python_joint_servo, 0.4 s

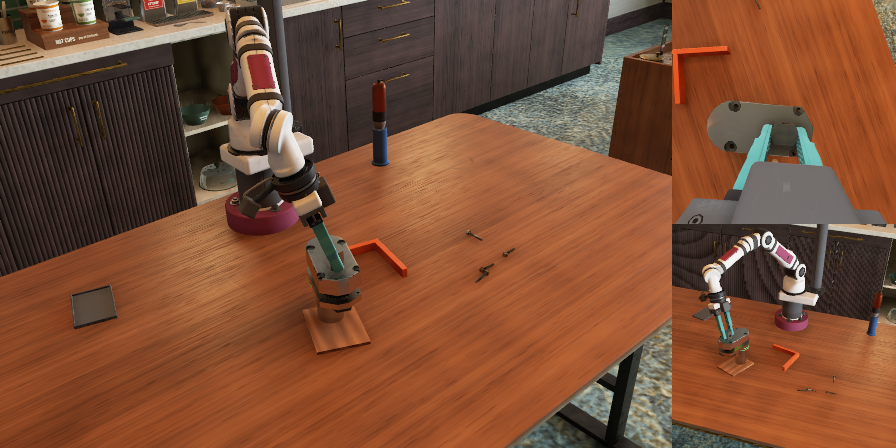R joints 26 44 70 -4 82 -124, 476 -149 173, 12 30 -95, 92 -40 -1, 30. Camera 1208 -676 737, -70 52 -49, 61 79 -5
arm.servo_j([0.457, 0.760, 1.218, -0.069, 1.428, -2.160])
arm.gripper.move(0.030)

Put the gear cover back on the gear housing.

arm.servo_j([0.460, 0.773, 1.229, -0.056, 1.402, -2.162])
arm.gripper.move(0.000)
